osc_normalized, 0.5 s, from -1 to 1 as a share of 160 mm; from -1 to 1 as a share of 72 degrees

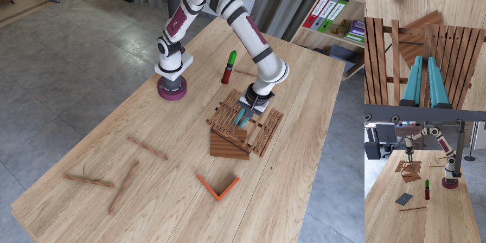R 419 -116 197, 0 -7 -100, -100 3 0, 10. Camera 410 -489 725, -28 41 -87, 82 57 0

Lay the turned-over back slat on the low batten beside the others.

[0.005, 0.004, -0.053, 0.000, 0.000, 0.000, 0.82]
